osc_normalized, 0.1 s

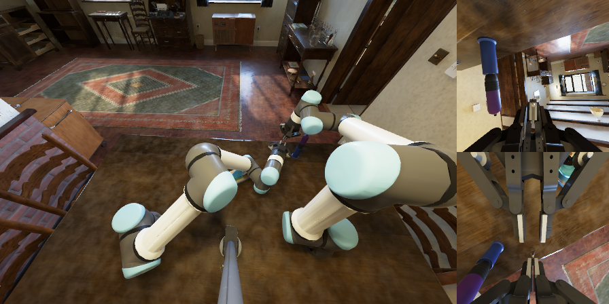R 571 -298 196, 11 10 -99, 42 90 13, 2. L 511 -269 182, 90 -39 -20, 42 90 13, 19. Camera -85 5 857, 61 4 -79, 6 -100 0

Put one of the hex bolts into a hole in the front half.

[0.000, 0.000, 0.000, 0.000, 0.000, 0.000, 1.00, 0.036, -0.013, -0.013, 0.000, -0.007, -0.007, 0.55]
